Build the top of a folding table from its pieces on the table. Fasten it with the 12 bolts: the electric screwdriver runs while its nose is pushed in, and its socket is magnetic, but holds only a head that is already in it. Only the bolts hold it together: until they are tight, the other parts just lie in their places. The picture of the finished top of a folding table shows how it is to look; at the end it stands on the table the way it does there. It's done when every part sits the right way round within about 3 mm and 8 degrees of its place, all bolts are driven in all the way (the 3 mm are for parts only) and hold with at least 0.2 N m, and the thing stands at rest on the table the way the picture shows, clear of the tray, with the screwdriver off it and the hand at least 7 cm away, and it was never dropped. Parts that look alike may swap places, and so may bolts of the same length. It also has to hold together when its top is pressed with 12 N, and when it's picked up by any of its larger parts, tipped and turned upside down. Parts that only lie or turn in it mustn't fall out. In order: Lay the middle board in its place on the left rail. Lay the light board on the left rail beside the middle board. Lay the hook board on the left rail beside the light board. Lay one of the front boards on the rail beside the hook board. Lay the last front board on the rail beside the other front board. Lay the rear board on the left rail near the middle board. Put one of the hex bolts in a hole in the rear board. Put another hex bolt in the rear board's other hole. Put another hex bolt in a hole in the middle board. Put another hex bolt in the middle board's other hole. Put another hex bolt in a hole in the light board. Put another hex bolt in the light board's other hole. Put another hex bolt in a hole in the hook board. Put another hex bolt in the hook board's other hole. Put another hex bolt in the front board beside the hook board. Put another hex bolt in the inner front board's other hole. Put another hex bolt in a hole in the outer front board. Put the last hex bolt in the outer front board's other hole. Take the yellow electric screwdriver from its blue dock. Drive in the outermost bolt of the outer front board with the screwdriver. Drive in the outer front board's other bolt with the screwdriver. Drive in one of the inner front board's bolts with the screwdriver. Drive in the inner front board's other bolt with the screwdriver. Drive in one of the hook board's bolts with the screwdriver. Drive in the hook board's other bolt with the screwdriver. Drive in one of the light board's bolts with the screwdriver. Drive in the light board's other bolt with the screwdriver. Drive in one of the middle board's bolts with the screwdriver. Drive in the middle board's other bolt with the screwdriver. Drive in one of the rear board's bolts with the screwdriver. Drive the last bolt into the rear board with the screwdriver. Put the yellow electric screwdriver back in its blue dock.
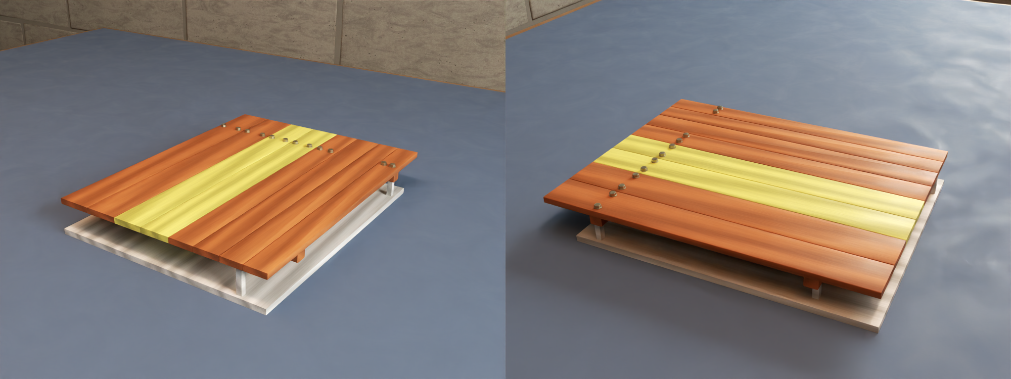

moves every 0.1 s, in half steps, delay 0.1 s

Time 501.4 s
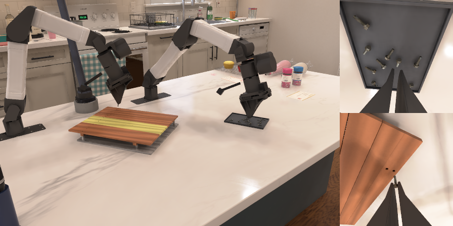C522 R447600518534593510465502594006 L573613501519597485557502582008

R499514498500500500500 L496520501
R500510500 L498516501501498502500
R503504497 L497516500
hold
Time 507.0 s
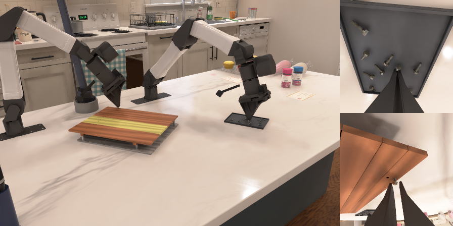C522 R446603519553583516466504594010 L572614501519597485556501583002

hold
L497508503501500502507
hold
hold
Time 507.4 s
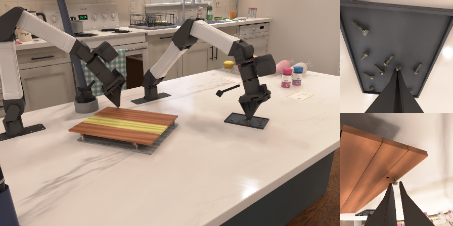C522 R446603519553583516466504594010 L572614502519597485556501583002

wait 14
R501496502 L498508501
R500500500500500500500 L498512501
R499504498498500501500 L498514501
L500512500
R500500500 L499508498
R503490500500500500500 L500494500500500500500
R507480499499500496500 L498480501498498501500
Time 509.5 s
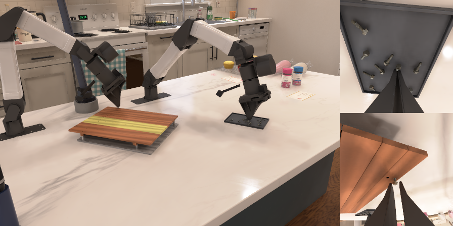C522 R446603519553583515466504594010 L572614501519597485556501583002

R523478496496498493500 L487474500497498505500
R542476490492498488500 L474472501492496512500
R567472489489494481500 L453472498487492522500
R588472485483492475530 L432474498484488530500
